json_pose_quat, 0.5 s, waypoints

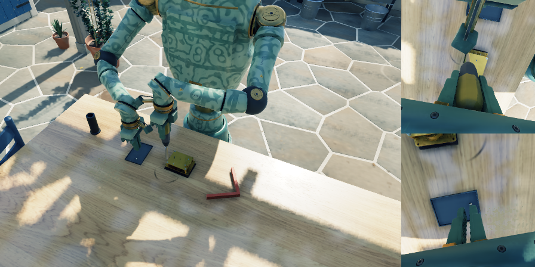R 446 -121 91, 2 7 -100, 99 10 3, 7. L 436 11 224, 0 -2 -100, -100 0 0, 31. Base. Camera 1056 404 983, -64 -26 -72, -41 91 3
{"right": {"position": [0.446, -0.121, 0.091], "rotation": [0.016, -0.671, -0.740, -0.033], "gripper": 0.007}, "left": {"position": [0.436, 0.011, 0.224], "rotation": [0.006, 0.708, -0.706, 0.006], "gripper": 0.031}, "base": [0.000, 0.000, 0.000]}

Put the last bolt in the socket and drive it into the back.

{"right": {"position": [0.452, -0.142, 0.058], "rotation": [-0.043, -0.670, -0.740, 0.039], "gripper": 0.009}, "left": {"position": [0.435, 0.012, 0.225], "gripper": 0.000}}
